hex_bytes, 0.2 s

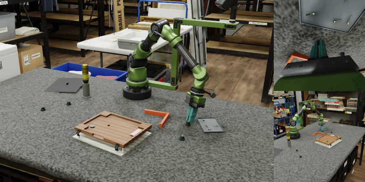R 262 699 1419, -19 97 -13, 46 -3 -89, 6. Camera 731, 0 36 93, 100 -1 0

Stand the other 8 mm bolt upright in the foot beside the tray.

80380080D800800800FFF
